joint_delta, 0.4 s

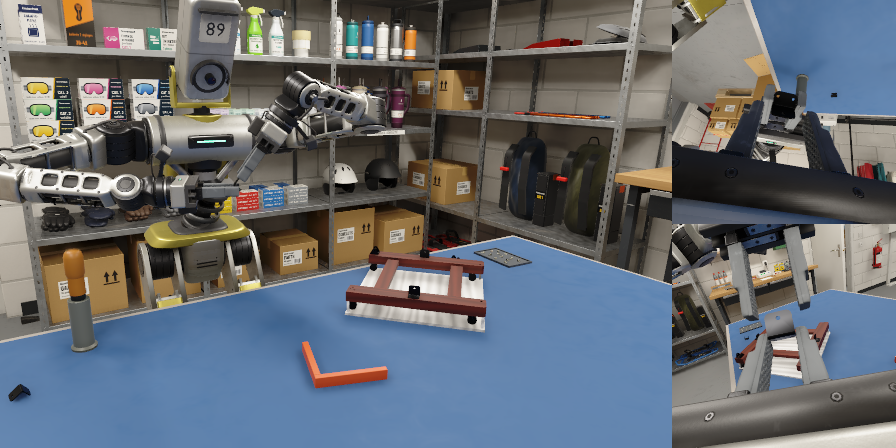R joints 70 67 -86 132 -146 -7 41, 386 -41 293, 34 94 0, 94 -34 0, 25. L joints 104 29 -84 94 128 -75 -43, 394 -19 329, -20 -55 -81, 94 -35 0, 41. Torso joints 373. Base. Camera 1395 -386 507, -83 49 -26, 51 86 1

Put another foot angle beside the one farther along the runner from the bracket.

R501500499500500500501497 L493489494503489510508500 B500500500
